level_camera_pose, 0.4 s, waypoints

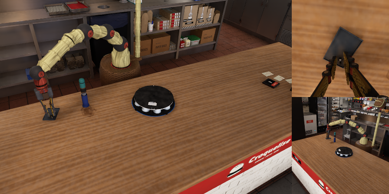R -572 953 1055, 7 99 -10, 82 0 57, 20. Base. Camera 988, 2 61 79, 100 -3 0
R357738514507599490582500557020 B500500500

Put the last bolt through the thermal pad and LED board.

R357740514507599490583500556020
